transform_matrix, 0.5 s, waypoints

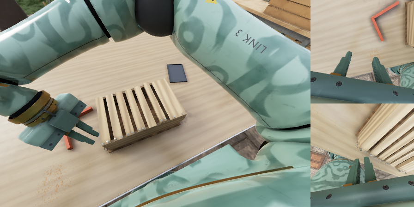R 351 97 145, -27 -30 -91, 75 -66 0, 11. L 452 331 245, -1 0 -100, -50 -86 1, 49. Base. Head -23 57. Camera 196 -28 455, 50 -22 -84, -40 -92 0
right matrix: 0.603 0.752 -0.267 0.351 0.688 -0.659 -0.303 0.097 -0.404 -0.001 -0.915 0.145; gripper: 0.011
left matrix: 0.864 -0.503 -0.006 0.452 -0.503 -0.864 -0.004 0.331 -0.004 0.006 -1.000 0.245; gripper: 0.049
base: 0.000 0.000 0.000
head: -0.410 0.993

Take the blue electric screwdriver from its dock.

right matrix: 0.610 0.746 -0.266 0.351 0.682 -0.666 -0.302 0.095 -0.403 0.003 -0.915 0.151
left matrix: 0.864 -0.503 -0.006 0.452 -0.503 -0.864 -0.003 0.331 -0.004 0.006 -1.000 0.245
head: -0.417 0.993
